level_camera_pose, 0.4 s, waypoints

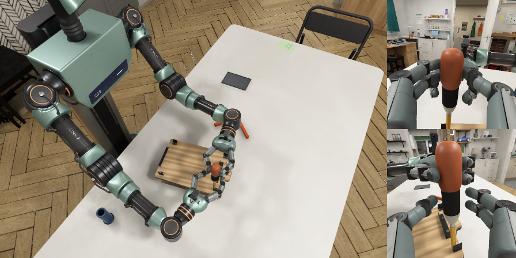R 31 874 372, 62 3 78, 78 -1 -62, 44, tips 0 -31 146, 12 30 147, -12 30 147. L 36 832 381, -33 -4 -94, -94 0 33, 27, tips 0 22 145, 12 -22 145, -12 -22 146. Base. Camera 1088, -4 83 56, 100 5 0
R508719343562503578578499438044t500500500i500500500m500500500 L509708345467496406406500533027t500500500i500500500m500500500 B500500500

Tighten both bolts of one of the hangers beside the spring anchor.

R507718343566503575575499434044 L509707345463496407407500537012t500470485i500526489m500525491 B500501500
